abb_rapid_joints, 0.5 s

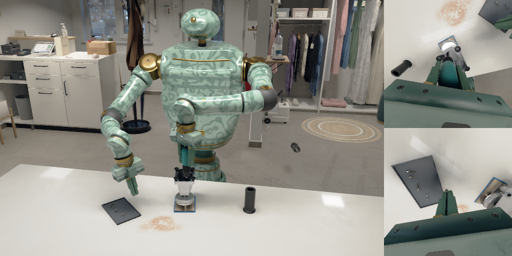R joints 49 28 -46 81 92 -109 22, 518 -183 68, -1 20 -98, -73 66 15, 2. L joints 88 12 -89 86 116 -107 78, 476 11 195, 0 0 -100, -50 -87 0, 34. Torso joints 342. Base. Camera 1554 244 735, -92 -18 -35, -19 98 0
T_ROB_R: MoveAbsJ [48.8,27.8,-46.3,80.6,91.9,-109.0,22.2], vmax, fine, tool0;
T_ROB_R: g_MoveTo 1.8;
T_ROB_L: MoveAbsJ [88.2,12.3,-89.3,86.2,116.1,-107.3,78.5], vmax, fine, tool0;
T_ROB_L: g_MoveTo 34.3;
Set_torso [341.9];
Set_base [0.0,0.0,0.0];

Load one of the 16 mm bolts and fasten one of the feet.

T_ROB_R: MoveAbsJ [38.9,35.1,-37.6,90.9,102.8,-99.5,49.1], vmax, fine, tool0;
T_ROB_R: g_MoveTo 0.0;
T_ROB_L: MoveAbsJ [87.7,12.5,-89.3,86.3,115.3,-106.9,78.2], vmax, fine, tool0;
T_ROB_L: g_MoveTo 24.4;
Set_base [0.0,-0.2,0.0];
